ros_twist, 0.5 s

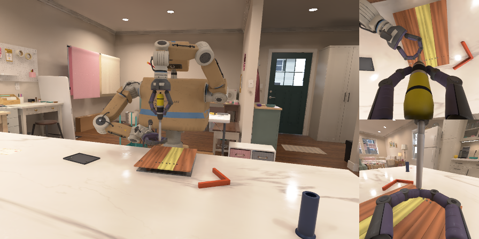R 402 47 112, 71 71 -2, 71 -71 -1, 0, tips 0 -6 129, 0 6 130. L 396 42 256, 1 1 -100, 10 100 1, 25, tips 0 21 146, 0 -21 146. Base. Camera 1319 361 378, -96 -24 -16, -24 97 4

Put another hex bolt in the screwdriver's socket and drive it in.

right_twist: {linear: {x: 0.000, y: 0.000, z: 0.000}, angular: {x: 0.00, y: 0.00, z: 0.00}}
right_gripper: {position: 0.000}
right_thumb: {thumb_x: 0.000, thumb_y: 0.000, thumb_z: 0.000}
right_index: {index_x: 0.000, index_y: 0.000, index_z: 0.000}
left_twist: {linear: {x: -0.001, y: 0.000, z: 0.000}, angular: {x: -0.01, y: 0.00, z: -0.23}}
left_gripper: {position: 0.010}
left_thumb: {thumb_x: 0.000, thumb_y: 0.000, thumb_z: 0.000}
left_index: {index_x: 0.000, index_y: 0.000, index_z: 0.000}
cmd_vel: {linear: {x: 0.000, y: 0.000}, angular: {z: 0.000}}
